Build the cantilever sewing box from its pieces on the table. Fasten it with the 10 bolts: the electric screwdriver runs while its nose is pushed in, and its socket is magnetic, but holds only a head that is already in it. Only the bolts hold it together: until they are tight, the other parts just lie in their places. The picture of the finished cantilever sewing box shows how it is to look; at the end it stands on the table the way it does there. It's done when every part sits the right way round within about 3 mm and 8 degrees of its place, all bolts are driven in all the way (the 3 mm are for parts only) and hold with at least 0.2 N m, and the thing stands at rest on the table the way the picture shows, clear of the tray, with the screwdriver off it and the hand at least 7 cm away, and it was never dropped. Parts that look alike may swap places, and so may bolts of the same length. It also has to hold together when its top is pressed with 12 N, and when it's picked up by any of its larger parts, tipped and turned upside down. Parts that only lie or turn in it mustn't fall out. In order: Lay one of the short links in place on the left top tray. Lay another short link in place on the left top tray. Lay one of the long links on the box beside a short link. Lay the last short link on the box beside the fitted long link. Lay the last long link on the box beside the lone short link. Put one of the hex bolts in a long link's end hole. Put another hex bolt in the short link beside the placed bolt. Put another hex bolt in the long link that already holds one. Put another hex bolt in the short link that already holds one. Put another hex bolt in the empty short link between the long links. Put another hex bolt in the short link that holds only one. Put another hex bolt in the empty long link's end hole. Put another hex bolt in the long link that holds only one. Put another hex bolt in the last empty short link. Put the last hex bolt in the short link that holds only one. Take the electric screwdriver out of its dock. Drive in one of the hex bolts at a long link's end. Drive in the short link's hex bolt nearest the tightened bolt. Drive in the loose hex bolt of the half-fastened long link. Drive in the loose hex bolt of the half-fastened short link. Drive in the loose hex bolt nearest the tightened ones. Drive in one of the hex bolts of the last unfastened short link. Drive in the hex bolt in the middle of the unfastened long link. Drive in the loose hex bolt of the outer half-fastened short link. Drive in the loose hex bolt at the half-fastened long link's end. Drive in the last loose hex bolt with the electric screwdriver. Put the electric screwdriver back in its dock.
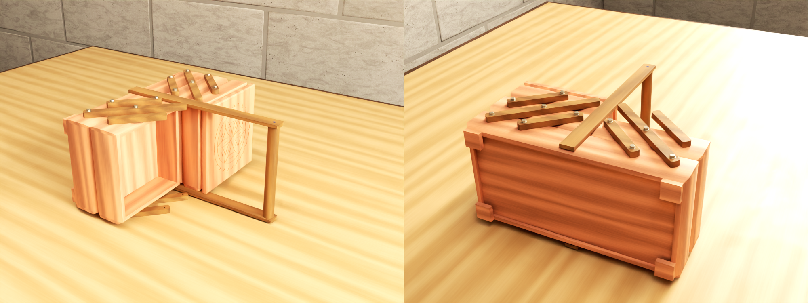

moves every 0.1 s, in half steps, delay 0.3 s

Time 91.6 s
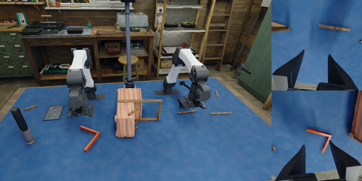C535 R434661416501600500599499516075 L580661440499600499599501517075

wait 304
R500498498500500500460 L502498500500500500460
R497488493498500500460 L505488495498498498460
R490476484494502497460 L513478492496492497461
R467466476491508494476 L531474495497478493500
R438464471487516490500 L550480502500462490500
R405474476486524488500 L573490514504442487500
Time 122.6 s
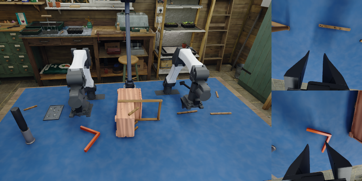C535 R434660415501600499599499516040 L581660439500600498599501517034

R379482482486530486500 L587502523507428485500
R365484486480532487500 L596508530509418483500
R356480488476532488500 L601512537509412481500
R355474492471530493500 L603512539508410479500
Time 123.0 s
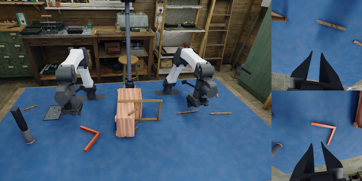C535 R424655411504600492600496506027 L588657439504600496594498533027

R359466497466528496500 L606512544506410479500
R363462506465528502500 L604514548506410479500
R364462512464526506500 L603514550506410477500
R363464520466526511500 L603516554506410477500
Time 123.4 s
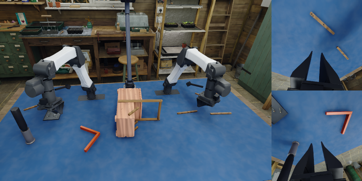C535 R401653411505598481599492486027 L603658444512599502573490567027

R362470528469528513500 L602514559506410475500
R358476537475528516500 L600514567506410475500
R359484544481528517500 L597514573507410473500
R357500553489530514500 L597516577507410473500
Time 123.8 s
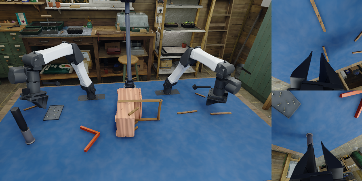C535 R379647415497594466595492470027 L619660451518598511538483591027

R362516560496530512500 L598520581507410471500
R367534569501530508500 L597518585507410469500
R372546578505530505500 L595516589507412469500
R378552585508530503500 L592514592508412467500
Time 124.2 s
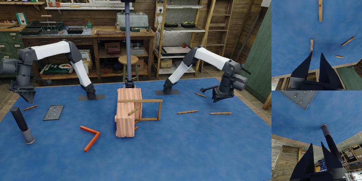C535 R358646423484591461589495454027 L633662463521595523495478597027

R388560591510530502500 L587514598508412467500
R397566596512530500500 L582514603510412465500
R406572600512528500500 L577512610510414463500
R417574596512526498500 L572512617512414463500
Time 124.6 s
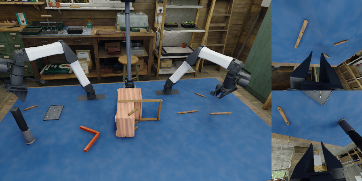C535 R342651434478591465580497441027 L645664474521592533458478588027

R431574586511522498500 L567514623512416462500
R444570566508516499500 L559516619514422464500
R460566546506510501500 L551524610514430466500
R472552524504506503500 L540532588511446471500
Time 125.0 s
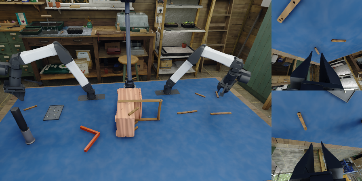C535 R327663451476594476568499427027 L657666493516587546420484558027

R478540511 L532540566508462477500
R481530505 L525538543
R483522503 L520530524504490488500
R485518504 L518520513
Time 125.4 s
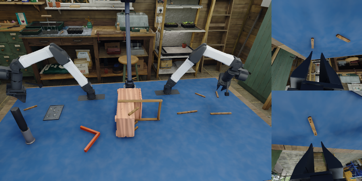C535 R322672459477595481563500422027 L662669509510582556404492528027

R485514506 L514514511
L513512510
L511510510501500496500
hold
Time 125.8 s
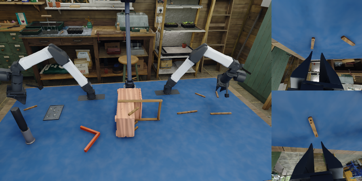C535 R321675459476595480563500422027 L664673513510581558403496522027

hold
hold
hold
L501500504
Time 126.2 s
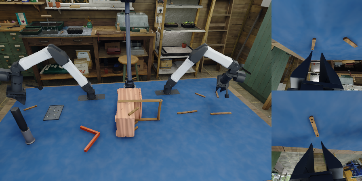C535 R320676459475595480563500422027 L665675514510581558402497522027

L501500504
hold
hold
hold
hold
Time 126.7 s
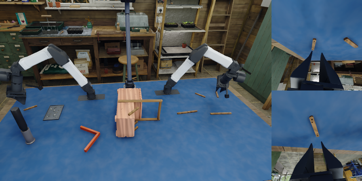C535 R320676459475595480563500422027 L665675514511581558402497522027

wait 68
R496508499 L505502505
R498518498502496502500 L509512510503500496500
R499528496504494501500 L512522514503500494500
R497536495 L515530517503500492500
R493540493504492503500 L521532518
R493544493503492505500 L527532519502500490500
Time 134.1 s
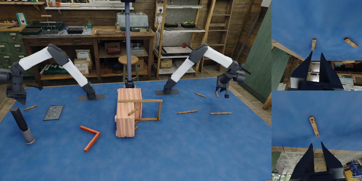C535 R320676459475595480563500422027 L665675514511581558402498522027

R493542493505492505500 L528530517502500490500
R491538494505492505500 L522526514
R487530494505492505500 L519518509
R487522496
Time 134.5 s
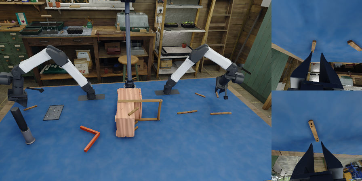C535 R321682459477595481565501424027 L666680517511581558402499521027

R490516498
hold
hold
hold
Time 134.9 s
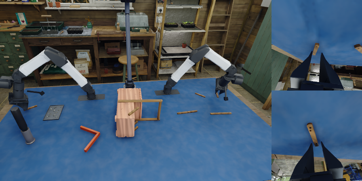C535 R321687458477596482567502426027 L668683518513580558402502520027

R496504501502498502480 L501502504
hold
hold
hold
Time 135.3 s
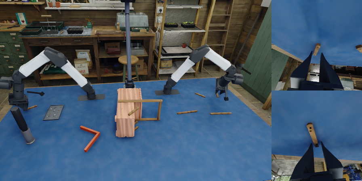C535 R320688457476596482568503427027 L669683518514580558402503520027

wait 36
L503504507
L505510509504502499500
L506516511
L507518509504504499500
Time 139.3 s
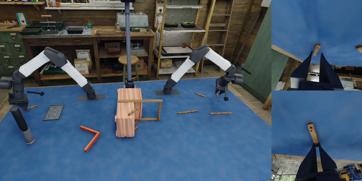C535 R320688457476595482568504427011 L669683518514580558402502520027

L509518510
L509514508
hold
hold
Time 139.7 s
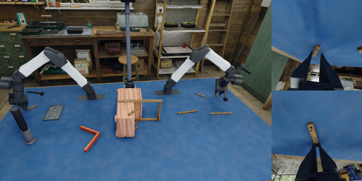C535 R320688457476595482568504427011 L669685519514580559402502521027

hold
L504504503502500500480
hold
L501502504
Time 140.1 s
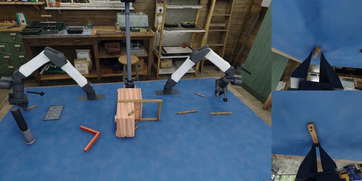C535 R320688457476595482568504427011 L669686520515580559402503521027

hold
hold
hold
L502500502502502500490
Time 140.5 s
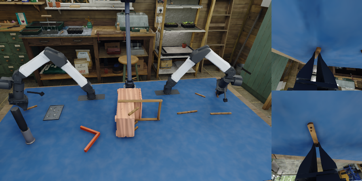C535 R320688457476595482568504427011 L669687520515580559402502521011

hold
hold
hold
hold
hold
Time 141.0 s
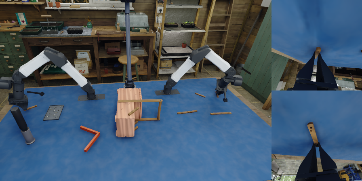C535 R320688457476595482568504427011 L669687520515580559402502521010

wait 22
L502490500
L500470498502502498500
L501450484500508500500
L496434465498516502500
L493430434497528508500
L484438400494542511500
L474452374493552517500
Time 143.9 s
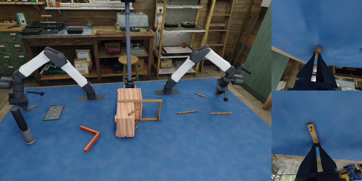C535 R320688457476595482568504427011 L670684519516580558403504522010

L464464360493560519500
L459472355495564519500
L454478352495566519500
L449482354497568520500
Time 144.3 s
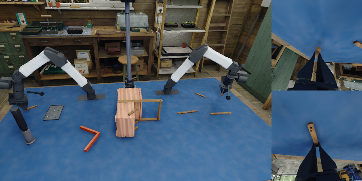C535 R320688457476595482568504427011 L671674506525581553407504537010

L442482359497568518500
L433482363497568518500
L429480369497568516500
L422480373498568514500
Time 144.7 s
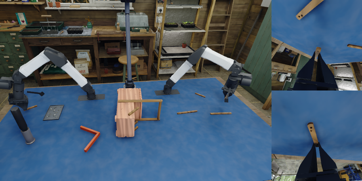C535 R320688457476595482568504427011 L666670483536584541423501564010

L417478377500568514500
L408476381500570512500
L404476383500570512500
L395478389500570512500
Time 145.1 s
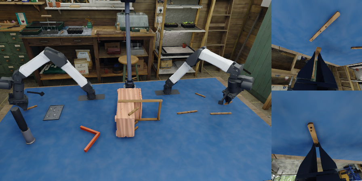C535 R320688457476595482568504427011 L657666462543586526448500585010

L390478395502570511500
L382478403502570511500
L377478411503570509500
L372478418503572509500
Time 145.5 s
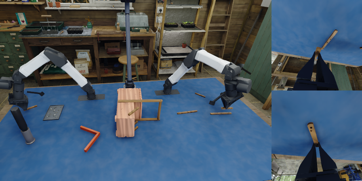C535 R320688457476595482568504427011 L645663445546588512475500597010

L367476421503572507500
L364476427501572506500
L363476435501572504500
L361476445501572504500
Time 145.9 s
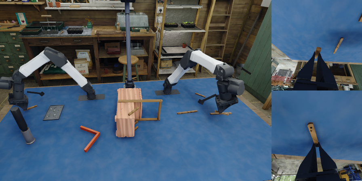C535 R320688457476595482568504427011 L628659429545589496508501600010

L361474449502572502500
L360472454502572502500
L358474462502572502500
L355476472502572500500
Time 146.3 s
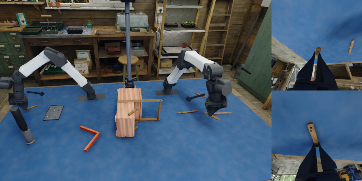C535 R320688457476595482568504427011 L605654416539590478545502589010

L353474482502572500500
L350474489500572500500
L351474496500572500500
L349476505500574498500
